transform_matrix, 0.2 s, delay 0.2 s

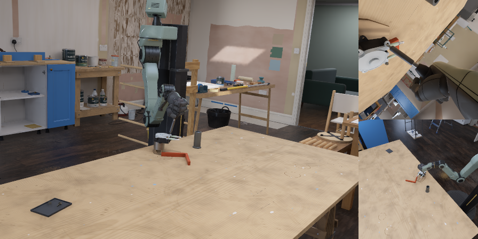R 450 510 228, 94 33 -5, -33 90 -27, 0, tips 44 75 124, 27 47 79, 7 47 79, -13 44 72. Base. Camera 1903 1707 615, -77 -60 -22, -63 77 7
matrix: 0.041 -0.329 0.943 0.450 -0.274 0.904 0.328 0.510 -0.961 -0.272 -0.053 0.228; gripper: 0.000; thumb: 0.044 0.075 0.124; index: 0.027 0.047 0.079; middle: 0.007 0.047 0.079; ring: -0.013 0.044 0.072
base: 0.000 0.000 0.000

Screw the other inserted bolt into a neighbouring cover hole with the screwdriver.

matrix: 0.034 -0.332 0.943 0.449 -0.274 0.904 0.328 0.511 -0.961 -0.269 -0.060 0.226; thumb: 0.043 0.078 0.122; index: 0.027 0.055 0.069; middle: 0.008 0.056 0.072; ring: -0.014 0.053 0.066
